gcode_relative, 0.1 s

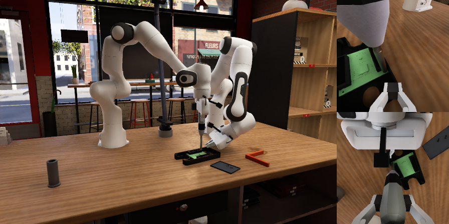R 384 58 198, 0 0 -100, 94 -34 0, 33. L 381 106 40, -29 -81 -51, -94 34 0, 0. Camera 1410 -541 451, -91 36 -18, 37 93 0

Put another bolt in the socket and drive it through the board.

T1 G91 G1 X-0.1 Y0.5 Z-1.6 A0.0 B0.0 C0.0 S0.0
